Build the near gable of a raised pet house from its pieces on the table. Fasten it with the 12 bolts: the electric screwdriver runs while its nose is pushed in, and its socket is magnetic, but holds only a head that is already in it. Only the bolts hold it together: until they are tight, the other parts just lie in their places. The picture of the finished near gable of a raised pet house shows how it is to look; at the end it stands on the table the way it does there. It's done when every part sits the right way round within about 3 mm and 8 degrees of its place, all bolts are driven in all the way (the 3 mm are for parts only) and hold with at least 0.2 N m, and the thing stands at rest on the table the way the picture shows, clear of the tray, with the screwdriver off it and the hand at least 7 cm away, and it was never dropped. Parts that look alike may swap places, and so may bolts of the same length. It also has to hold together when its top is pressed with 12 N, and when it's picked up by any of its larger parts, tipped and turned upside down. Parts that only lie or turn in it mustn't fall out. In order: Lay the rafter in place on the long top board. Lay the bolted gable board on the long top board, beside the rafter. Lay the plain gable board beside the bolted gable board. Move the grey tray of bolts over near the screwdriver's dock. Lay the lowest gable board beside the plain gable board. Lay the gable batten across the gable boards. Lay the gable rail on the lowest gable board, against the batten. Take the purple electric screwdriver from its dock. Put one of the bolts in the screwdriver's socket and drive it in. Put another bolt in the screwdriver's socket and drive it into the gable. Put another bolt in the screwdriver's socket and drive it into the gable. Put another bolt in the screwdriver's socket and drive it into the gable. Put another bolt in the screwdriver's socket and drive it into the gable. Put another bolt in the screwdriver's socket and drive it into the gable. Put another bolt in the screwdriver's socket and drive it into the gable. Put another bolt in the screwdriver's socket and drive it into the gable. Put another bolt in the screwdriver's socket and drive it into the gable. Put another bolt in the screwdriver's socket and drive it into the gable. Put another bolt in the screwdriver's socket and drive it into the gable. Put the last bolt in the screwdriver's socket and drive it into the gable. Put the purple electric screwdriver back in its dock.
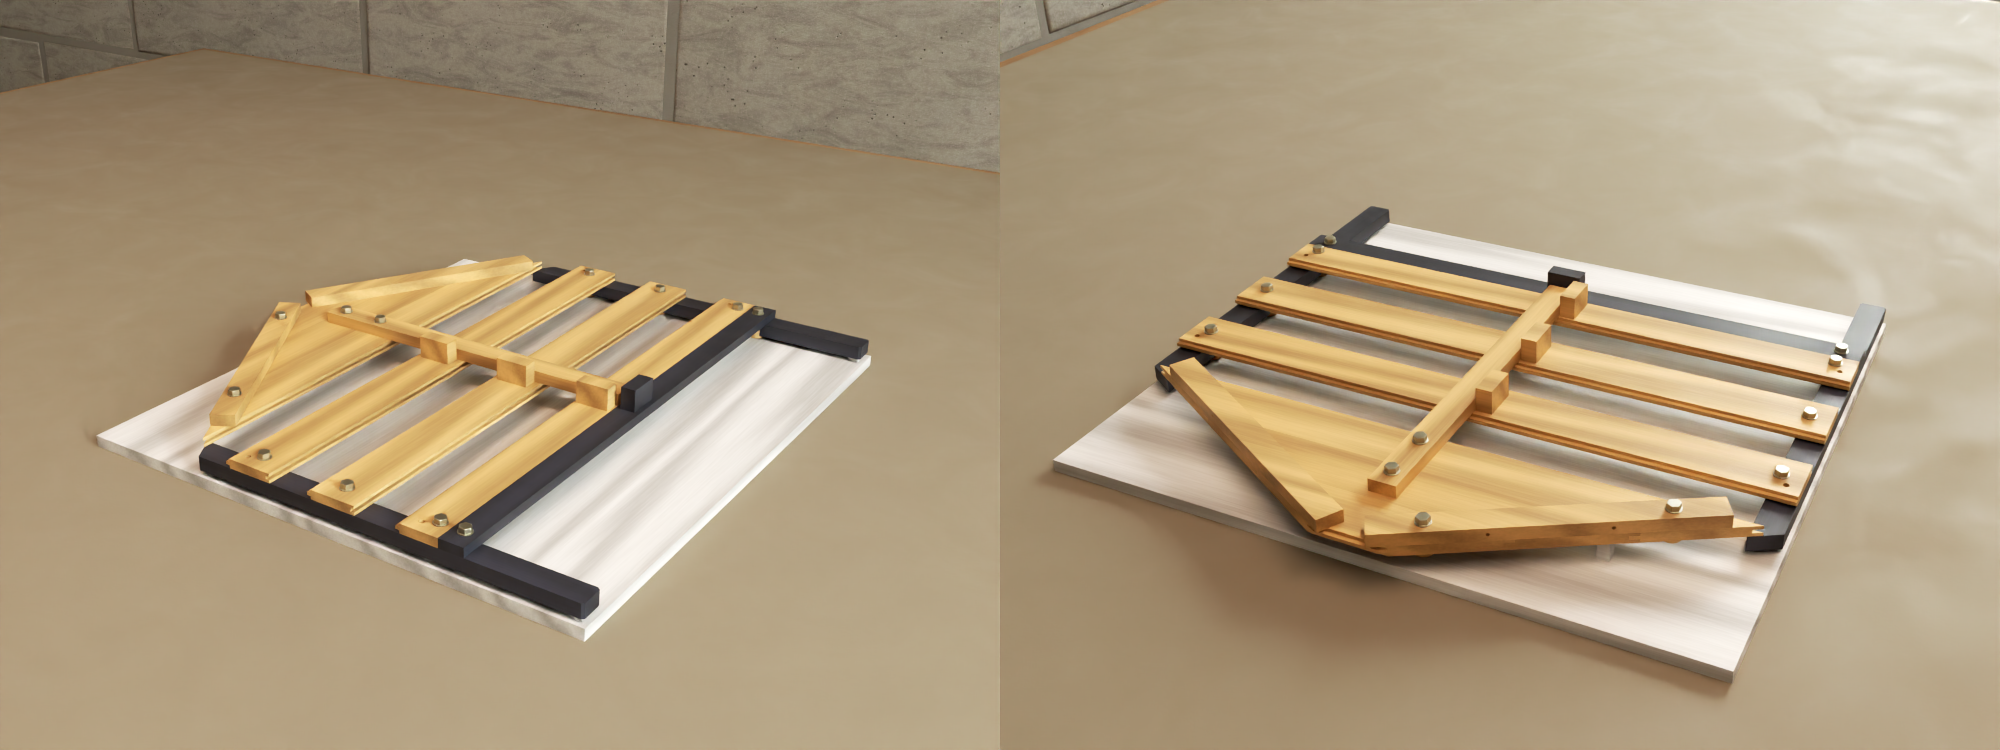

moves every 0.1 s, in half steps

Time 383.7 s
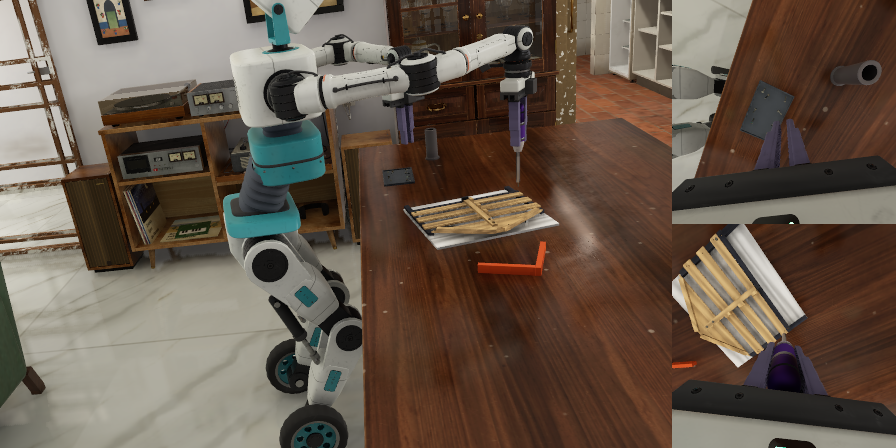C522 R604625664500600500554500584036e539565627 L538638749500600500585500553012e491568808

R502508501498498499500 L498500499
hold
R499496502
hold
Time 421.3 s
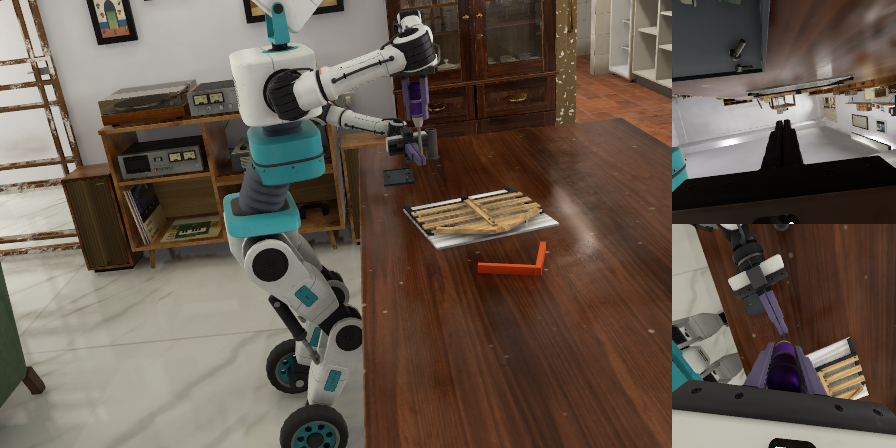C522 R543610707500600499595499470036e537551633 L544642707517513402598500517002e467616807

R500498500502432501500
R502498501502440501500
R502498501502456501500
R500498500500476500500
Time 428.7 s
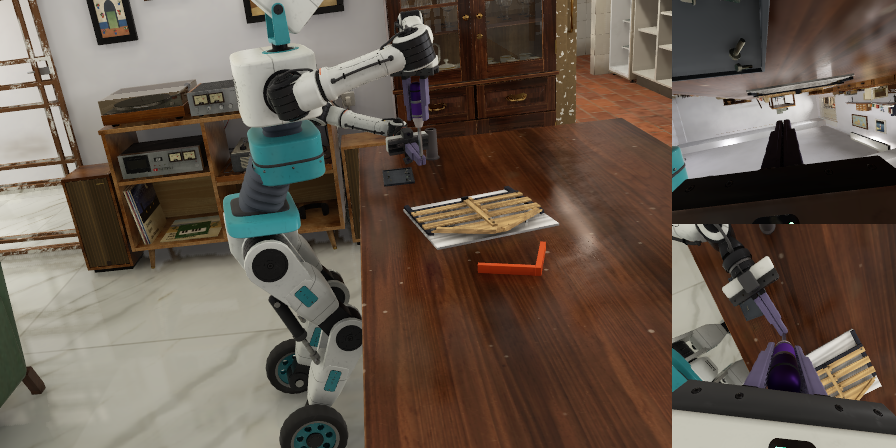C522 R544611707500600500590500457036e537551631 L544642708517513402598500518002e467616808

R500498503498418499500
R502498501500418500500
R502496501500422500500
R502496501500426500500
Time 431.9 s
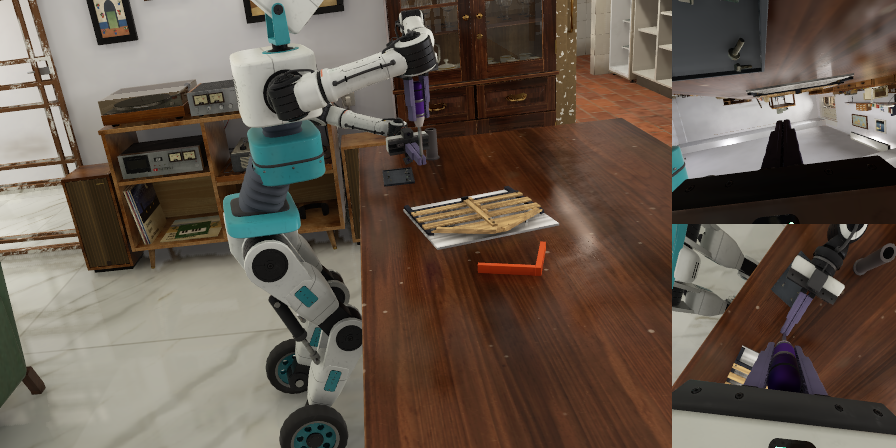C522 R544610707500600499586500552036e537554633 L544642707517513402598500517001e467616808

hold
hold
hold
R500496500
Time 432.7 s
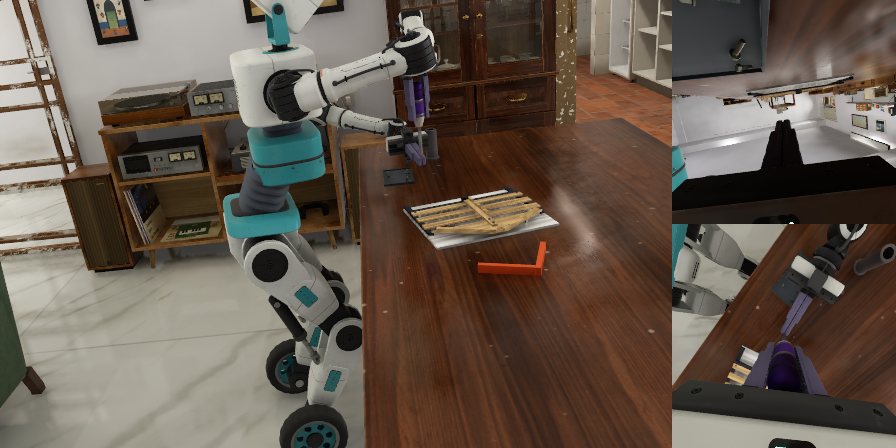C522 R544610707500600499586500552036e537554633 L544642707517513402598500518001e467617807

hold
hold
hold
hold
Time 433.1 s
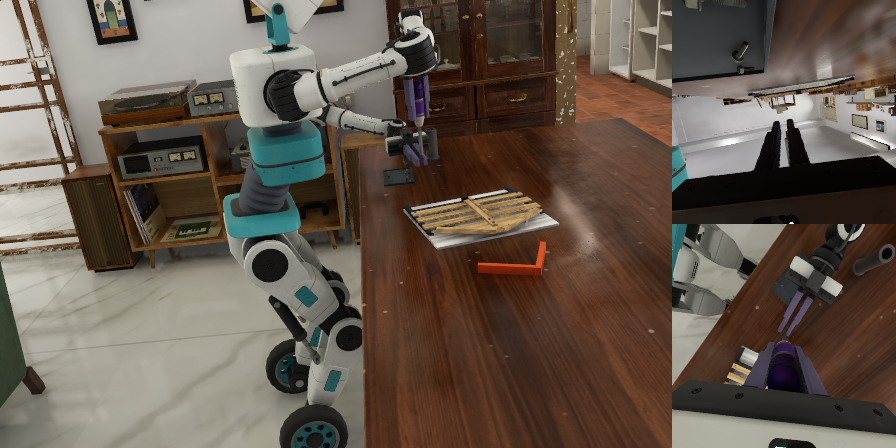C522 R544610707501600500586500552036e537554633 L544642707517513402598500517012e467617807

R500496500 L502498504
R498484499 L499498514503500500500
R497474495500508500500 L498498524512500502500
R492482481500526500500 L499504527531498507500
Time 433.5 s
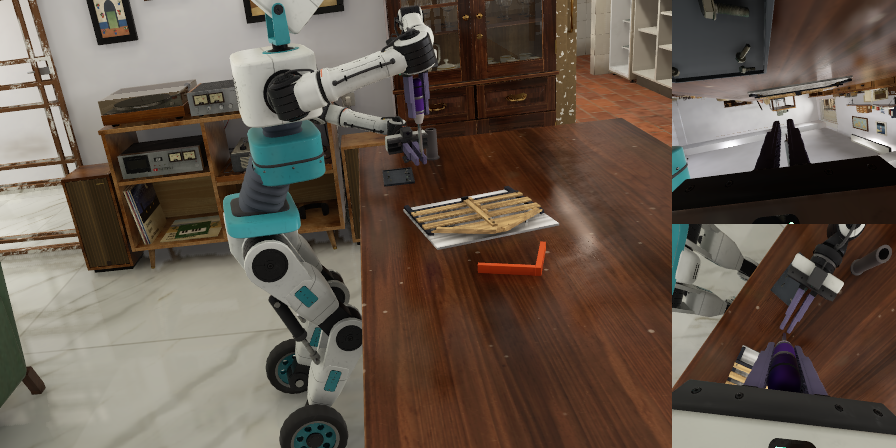C522 R544607707501600500587500549036e537552633 L543642710517517403598500517012e467614810

R491496467500544500500 L500512526551494510500
R490506456500558500500 L501514527564492513500
R486510450499564502500 L501514534570492516500
R485512446499568502500 L499516543571494517500
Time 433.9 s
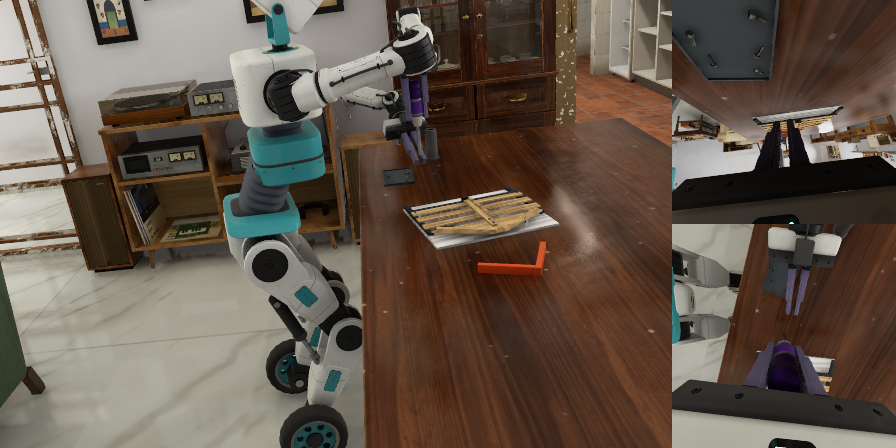C522 R542608698501600499599499511036e536552624 L543645716518558421597500522012e474592817

R483514445500572500500 L497516554570496518500
R483514442500574500500 L495514566567500516500e554418475
R483514442499574502500 L491514578561508514500
R481514444500574503500 L486514587552514512500
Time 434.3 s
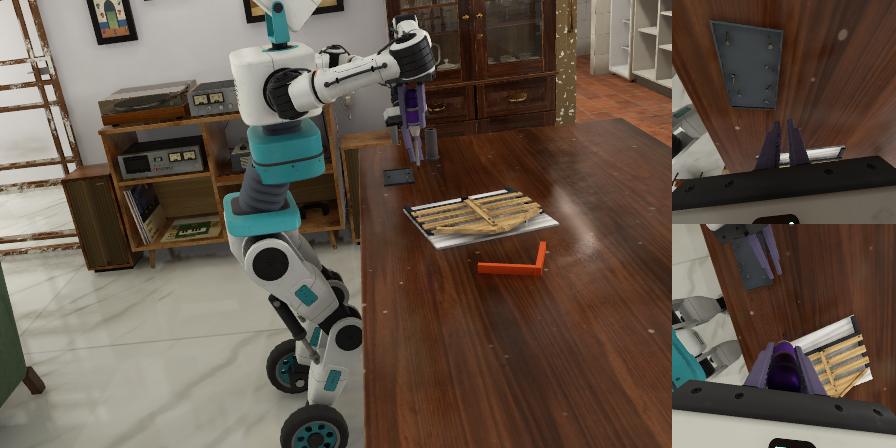C522 R538612685500600500590500457036e533552611 L542648730509590458598500521012e486574813

R481516444500572500500 L481516593546520509500
R481512444500572500500 L479514596542524506500
R483510445499574502500 L479516596539524503500e500476500
R483510445499574502500 L483520581532520502500
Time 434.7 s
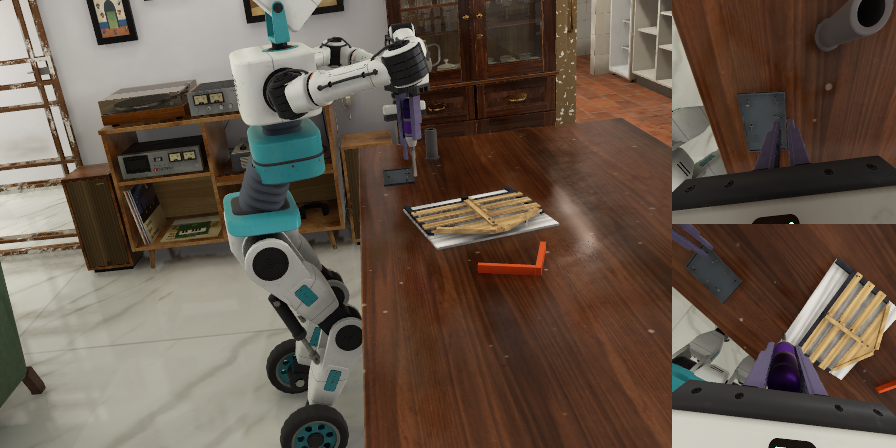C522 R534615673500600500553500415036e528553598 L538651751501599489600500505012e487569813

R483512445500574500500 L488524560523516503500
R484514443500574500500 L492530532514510501500
R485516446499572502500e461506453 L496532512
R485518455499564502500 L497522503e504506495
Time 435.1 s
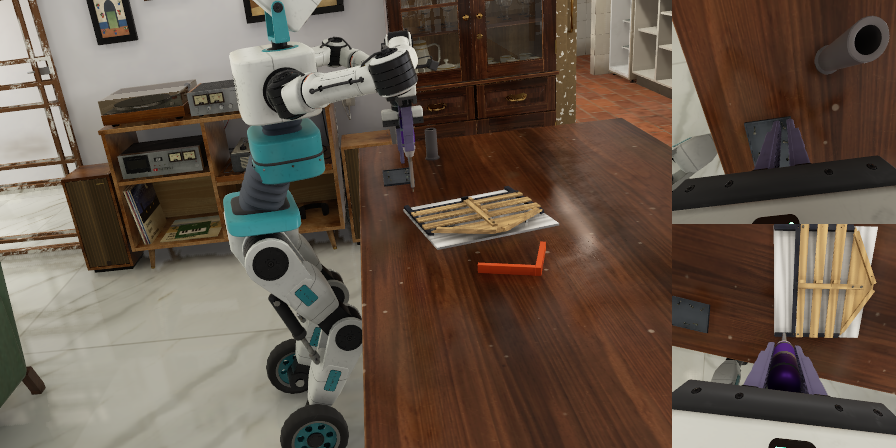C522 R531619660500600501500501400036e520555586 L536658759500600500600500497012e487570813

R486520463497552500500
R492526475497532500500
R498530490500514500500
R501522498
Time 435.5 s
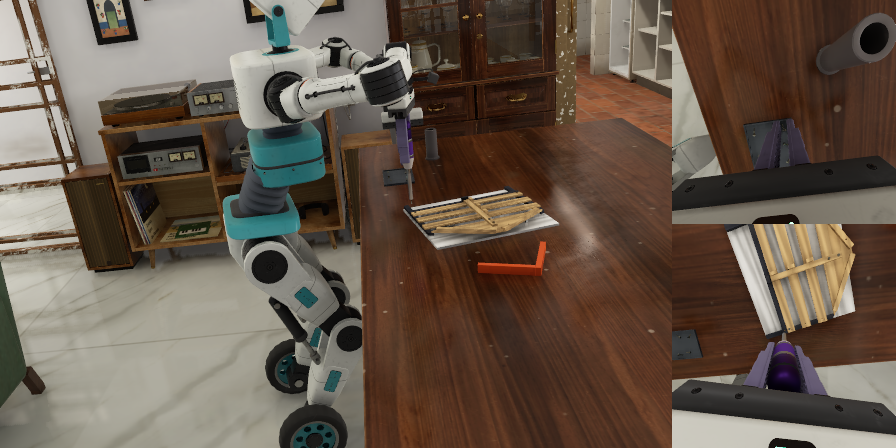C522 R529625655500600500474500404036e516559581 L536658759500600500600500497012e487569812

hold
R500498500
L500500500502500501500
hold
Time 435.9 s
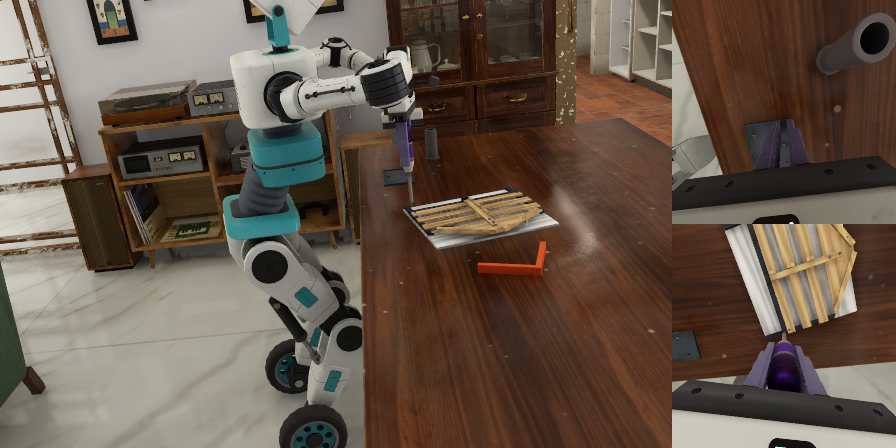C522 R529626655500600500474500404036e516559581 L536659759499600501600501497012e487569812

hold
hold
hold
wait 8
R503502497
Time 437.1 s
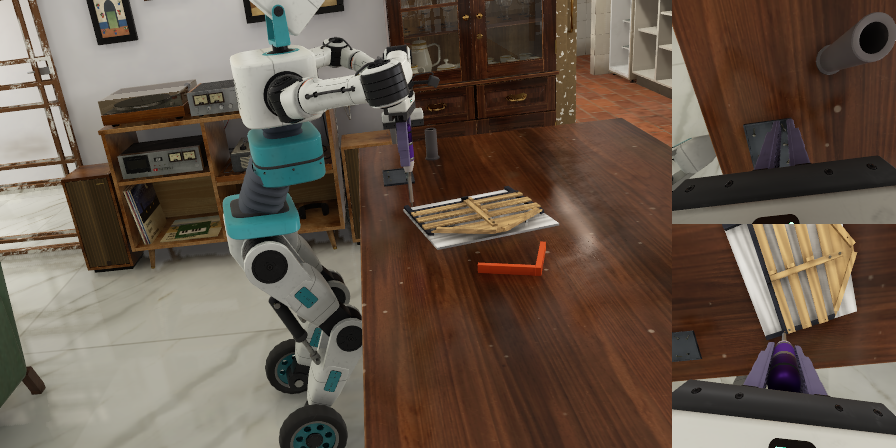C522 R529626655500600500474500404036e516559581 L536659759499600501600501497012e487569812

R507504495
R507506495
R501506498
R498506499
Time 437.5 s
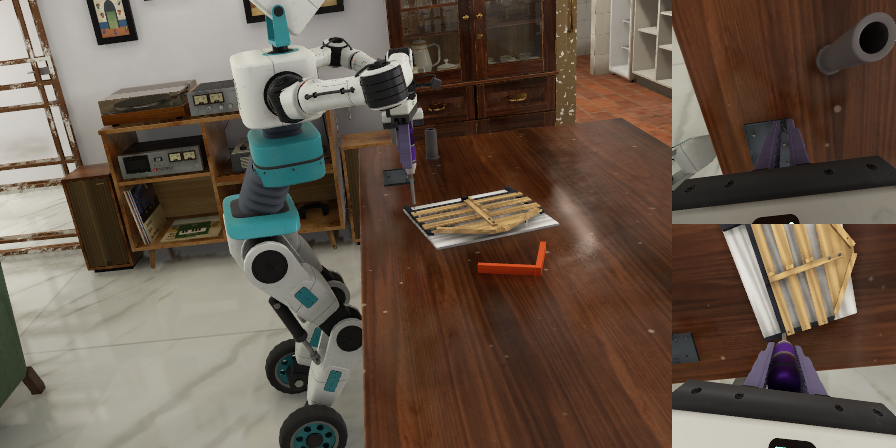C522 R530628654500600500474500404036e515560580 L536659759499600501600501497012e487569812

R498504499
R500504500
R500502500
R500502500
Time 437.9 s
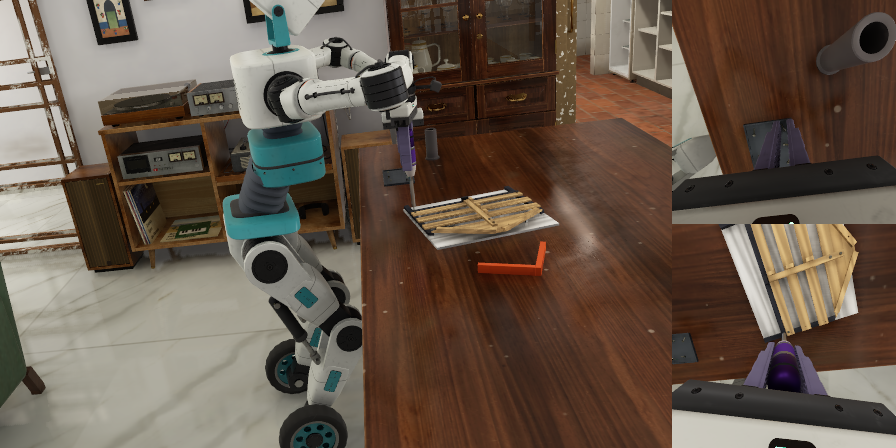C522 R530629654500600500474500404036e515561580 L536659759499600501600501497012e487569812

R500502500
R500504500
R500498500
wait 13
R499498502
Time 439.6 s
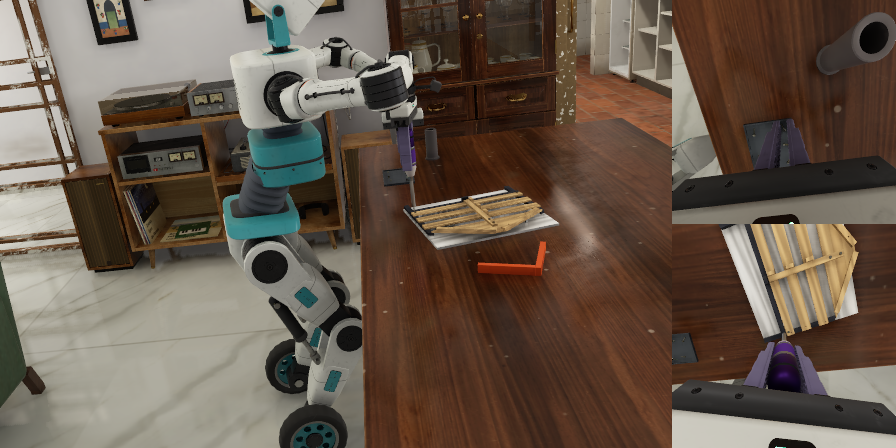C522 R530629654500600500474500404036e515561580 L536659759499600501600501497012e487569812

R497498503
R497500503
hold
hold
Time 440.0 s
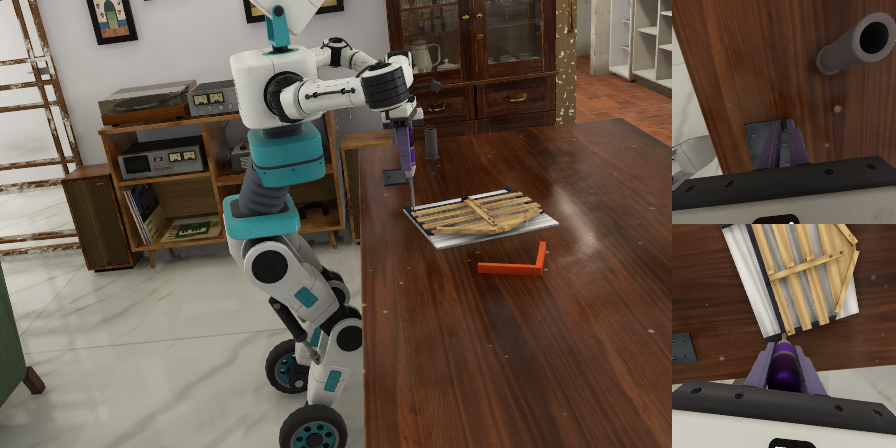C522 R530629654500600500474500403036e516561581 L536659759499600501600501497012e487569812

hold
R501500498
hold
hold
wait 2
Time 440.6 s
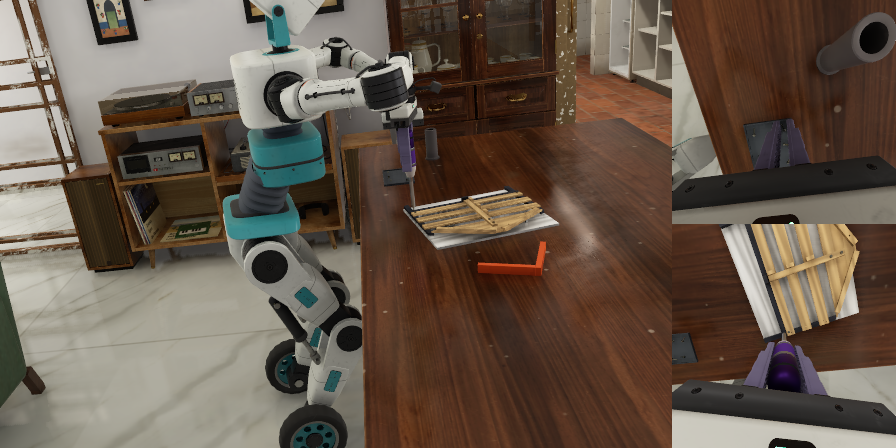C522 R530629654500600500474500404036e515561580 L536659759499600501600501497012e487569812

Re504526501
hold
R498498499
R500498500
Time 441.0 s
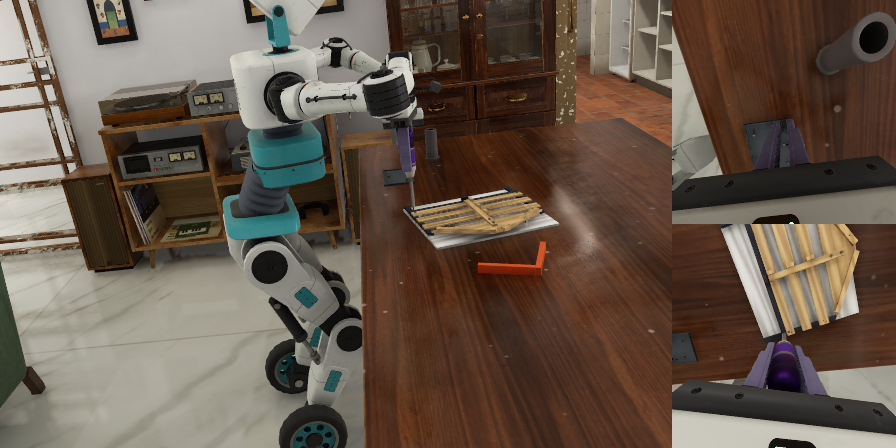C522 R530629654500600500474500404036e516564580 L536659759499600501600501497012e487569812

R500504500
R501506498
R498504499
R498502499
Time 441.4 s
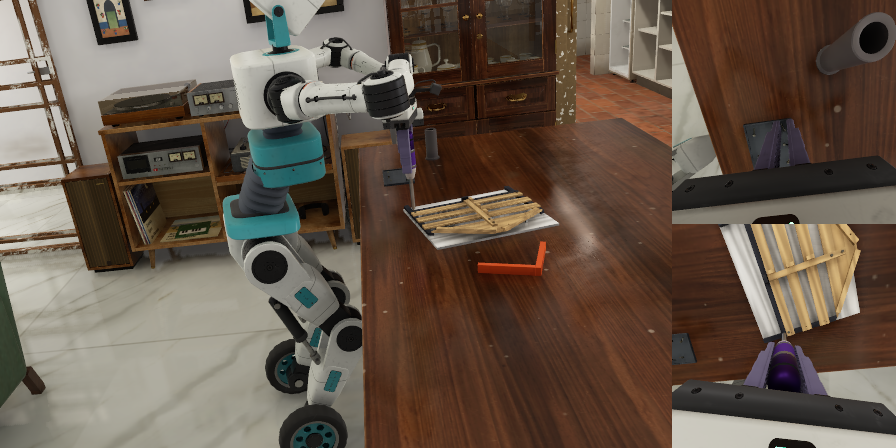C522 R530631654500600500474500404036e516565580 L536658759499600501600501497012e487569812

R497500497
R497500497
R497500497
hold
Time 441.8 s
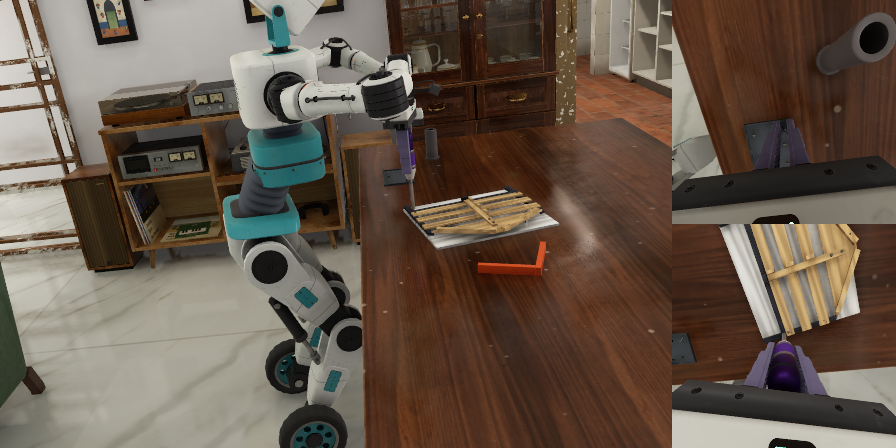C522 R529631653501600501474501404036e515565580 L536659759499600501600501497012e487569812

R500500500
R504502501
R504500501
R503500500
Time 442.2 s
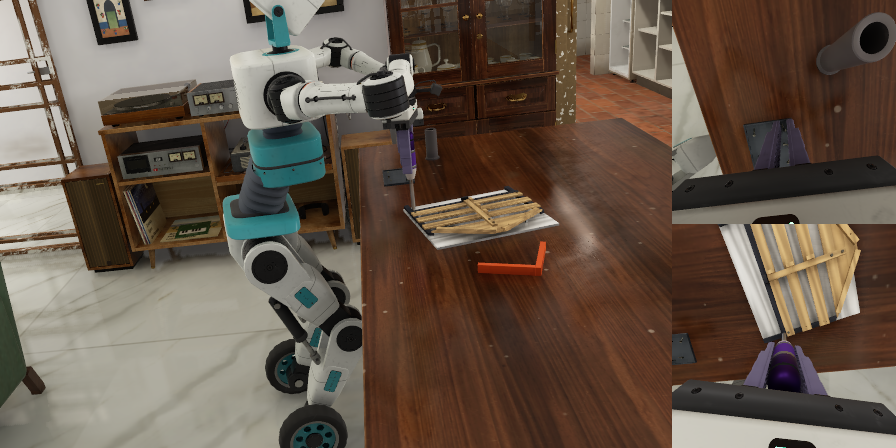C522 R530631653500600500474500404036e516565580 L536659760499600501600501497012e487569812

hold
R500500500
R496500499
hold
R499500502
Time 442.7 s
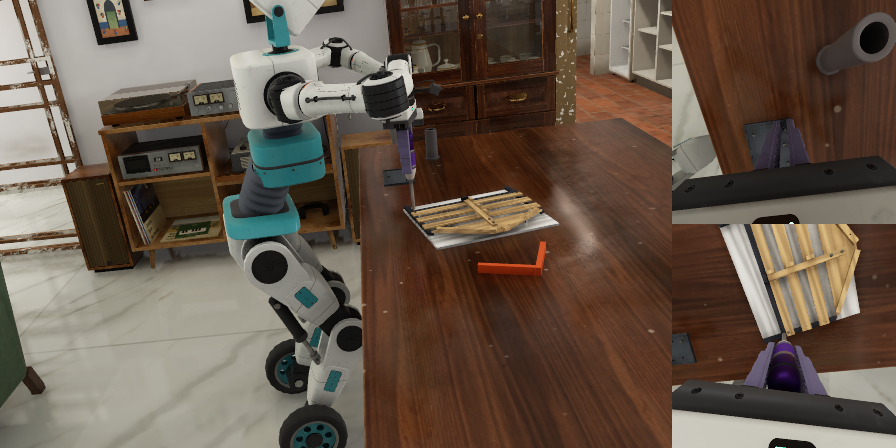C522 R530631653501600501474501404036e515565580 L536659759499600501600501497012e487569812

R502500501
hold
hold
hold
hold
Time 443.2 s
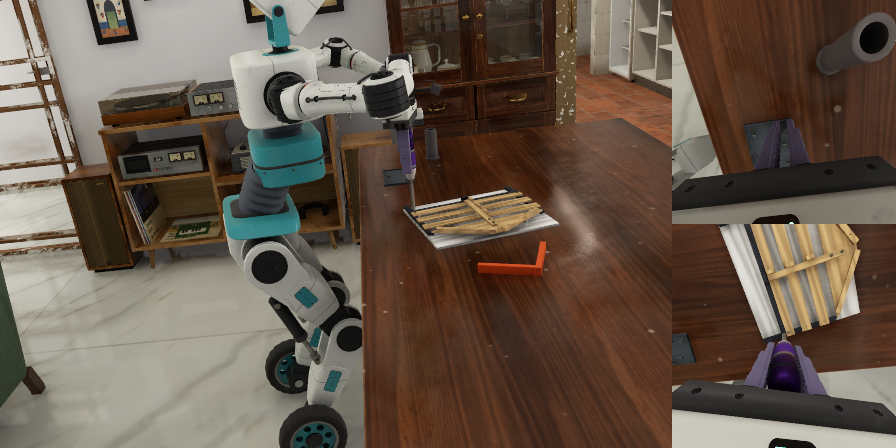C522 R530631654500600500474500404036e516565580 L536659759499600501600501497012e487569812

hold
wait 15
L500500497500500497500
R500504500 L499502492501500493500
R500508500 L499504489500500490500
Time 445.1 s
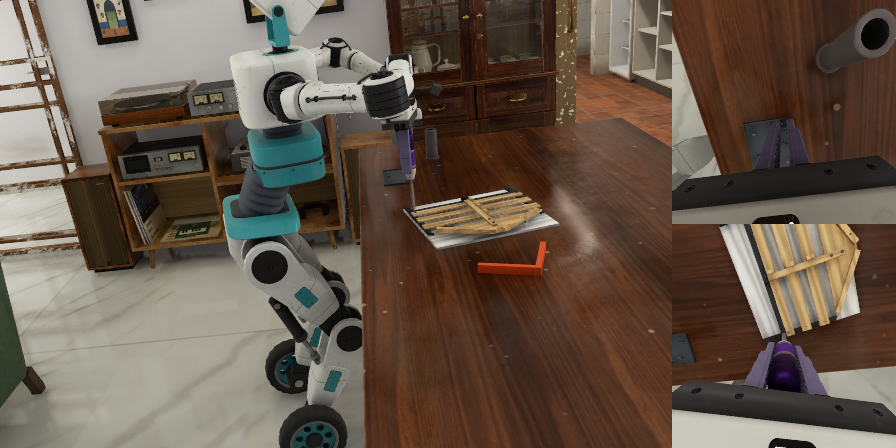C522 R530631654500600500474500404036e516565580 L536659758503600501600497497012e487569812

R500510500 L499506489498500490500
R500510500 L498508493499500492500
L499508494499500492500
L499508494499500494500
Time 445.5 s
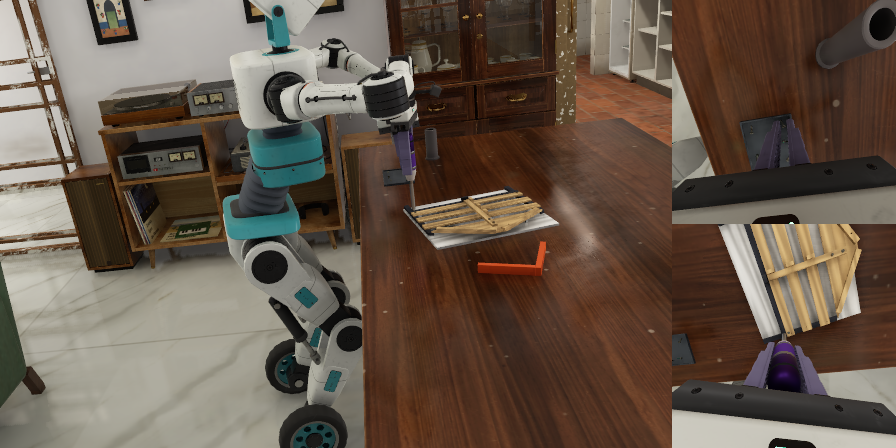C522 R530632654500600500474500404036e516565580 L535660757509600500600491498012e485570813

L500508497500500497500
R500508500 L500506500
L499506502
L500506500
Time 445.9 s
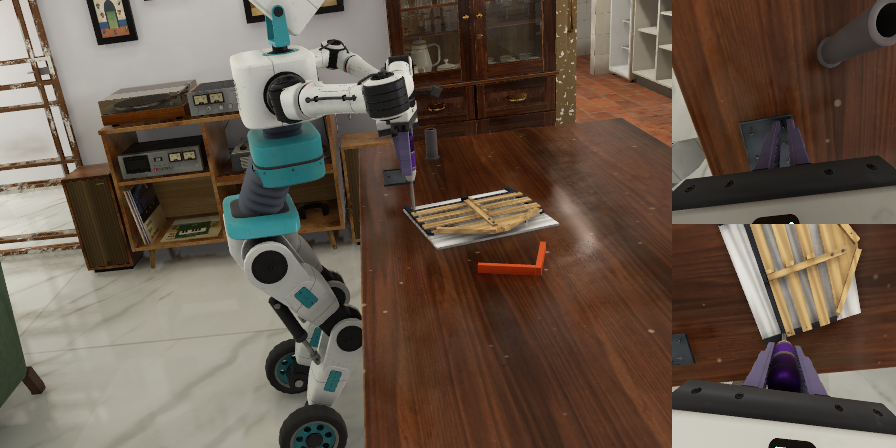C522 R530632654500600500474500404036e516566580 L535662757510599500599490497012e485571814

hold
R501508498
L500500500500500500495
hold
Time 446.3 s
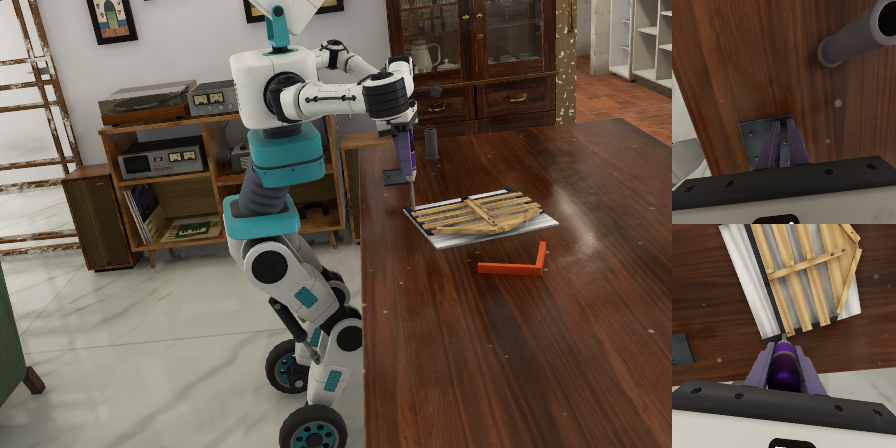C522 R530632653500600500474500403036e516566580 L535662757510599500599490498012e485571814

L500500500500500500495
L500500500500500500497
hold
hold
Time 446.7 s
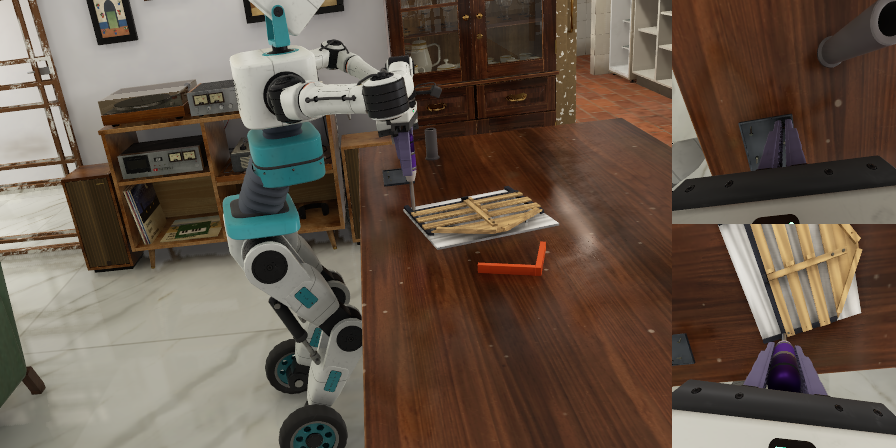C522 R530632653500600500474500403036e516566580 L535662757510599500599490498006e485571814

hold
hold
hold
hold
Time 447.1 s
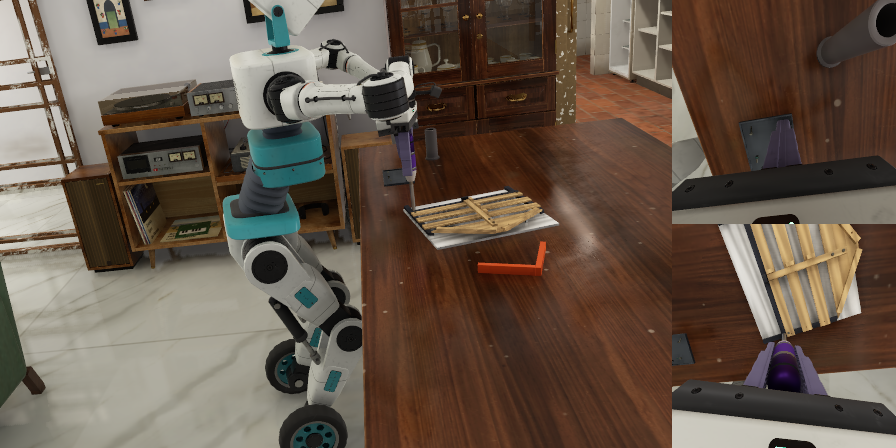C522 R530632653500600500474500403036e516566580 L535661757511599500599489498000e485571814

R500506500
R500498500 L500500500
hold
hold
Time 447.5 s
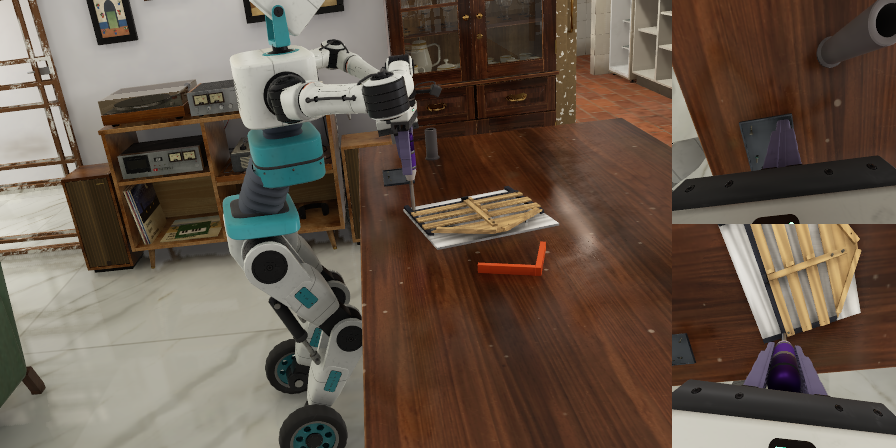C522 R530632654500600500474500403036e516565580 L535661757510599500599490498000e485571814

hold
hold
R501504498
R501510498 L500504500
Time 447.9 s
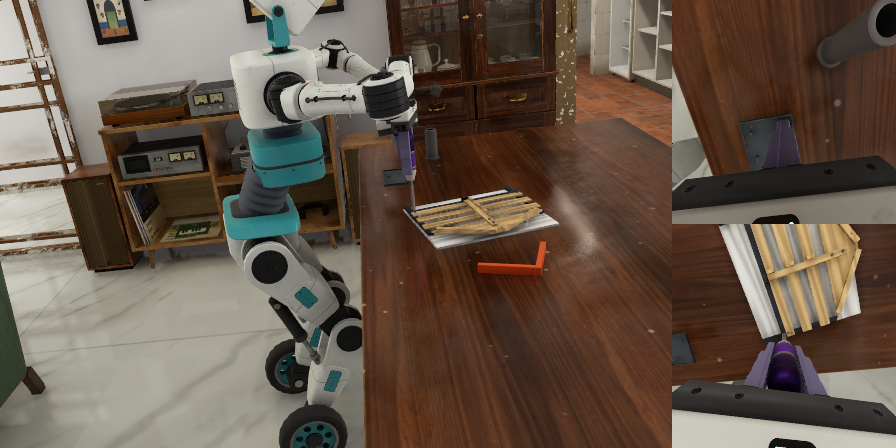C522 R530632653500600500474500403036e516566580 L535661757510599500599490498000e485571814

R501516498 L500506500
R501516498
hold
L500506500
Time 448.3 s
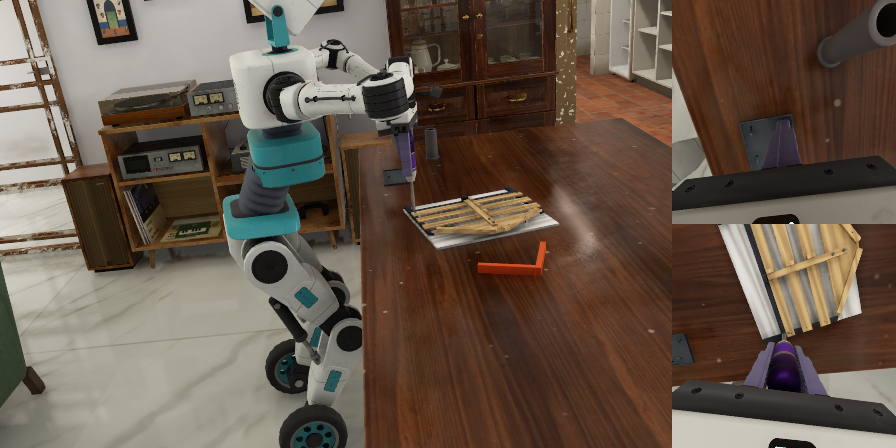C522 R530632653500600500474500403036e516566580 L535661757511599500599489498000e485571814

R502512501
hold
L496504499500500503500
L494504495501500506500
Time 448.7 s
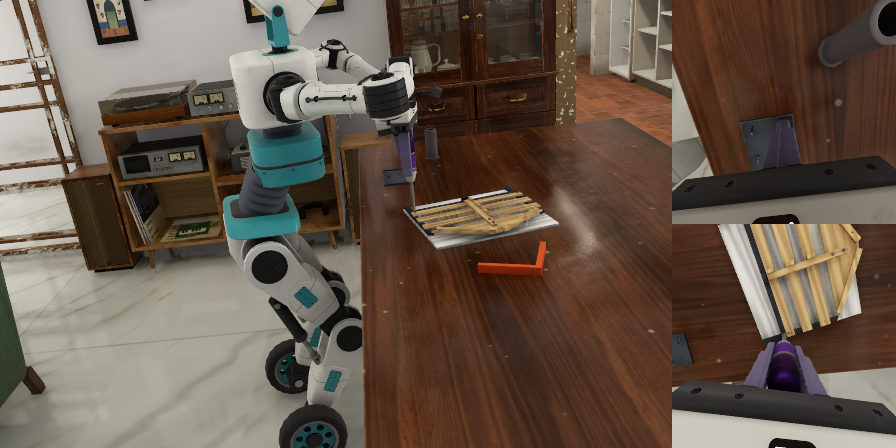C522 R530633654500600500474500403036e516566580 L535661756510600500600490498000e485571814

L494504492499500507500
R501512498 L493504489501500508500
L494502488501500508500
R500512500 L496502489500500510500
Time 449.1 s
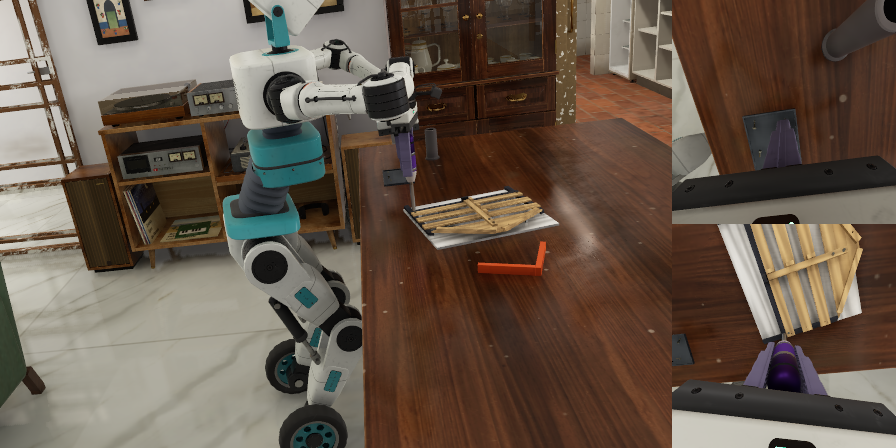C522 R530633654500600500474500403036e516566580 L533661754504600501600496498000e488571812

R500514500 L498504490499500507500
L498504493501500506500
L498504496499500504512
hold
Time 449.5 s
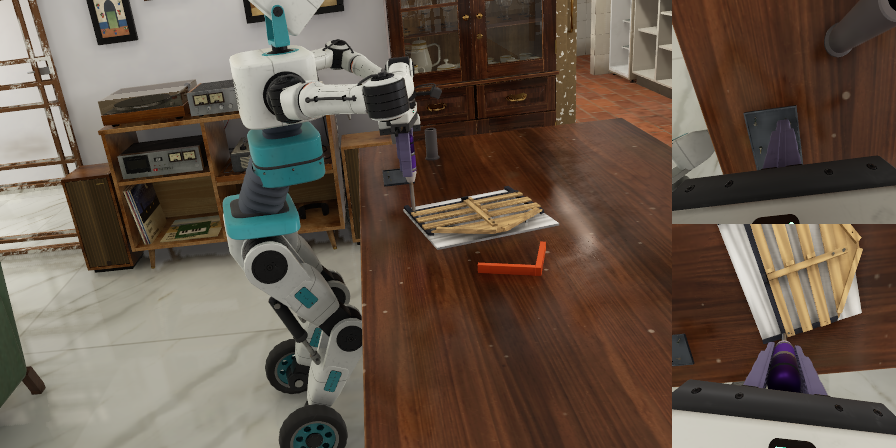C522 R530633654500600500474500403036e516566580 L533661753500600500600500498000e489571810

hold
hold
hold
hold
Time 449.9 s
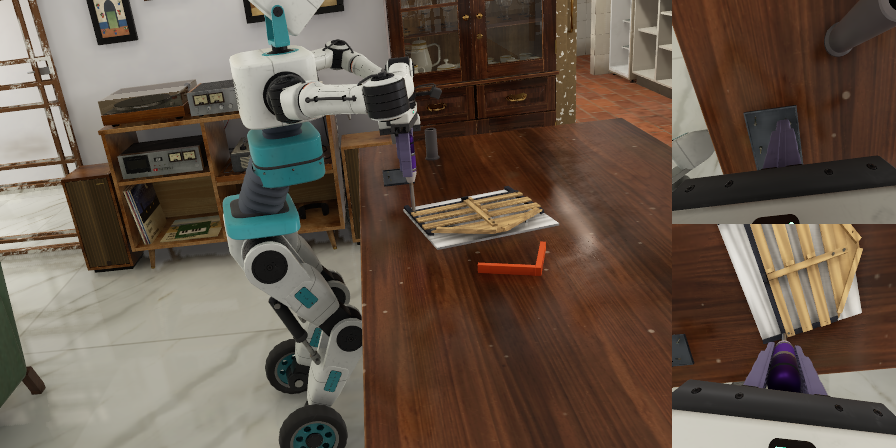C522 R530633654500600500474500403036e516566580 L533661753500600500600500498000e489571810

hold
hold
hold
hold
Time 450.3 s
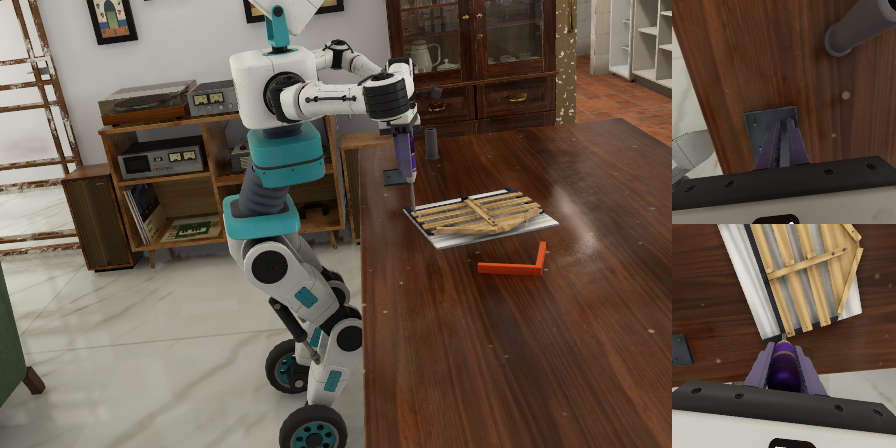C522 R530633654500600500474500403036e516566580 L533661753500600500600500498012e489571810

hold
hold
R500512500
hold
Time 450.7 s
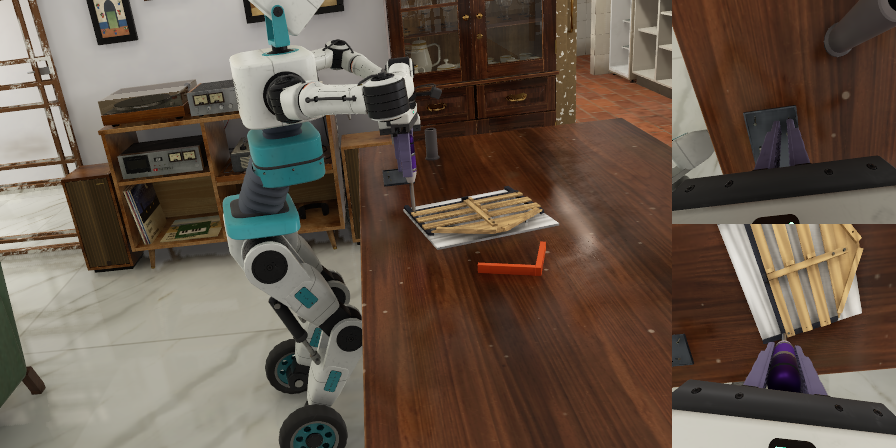C522 R530633654500600500474500403036e516566580 L533661753500600500600500498012e489571810

hold
hold
L500504500502500501503
L499496502
R500514500 L499486504500498500500
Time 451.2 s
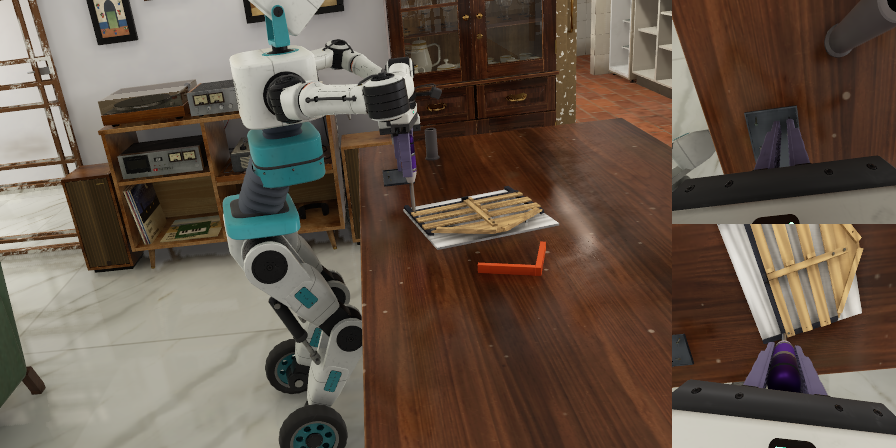C522 R530633654500600500474500403036e516566580 L533661753500600501600500498013e489571810

L501484511500490500500
L500490518502482501494
L500496516499486502500
hold
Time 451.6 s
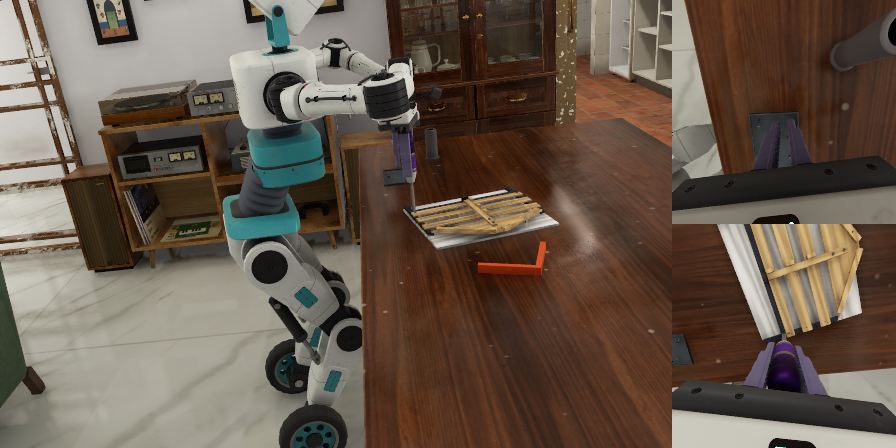C522 R530633654500600500474500403036e516566580 L532659756500600500600500507015e487570812

L502500501500500500504
hold
hold
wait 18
R500510500
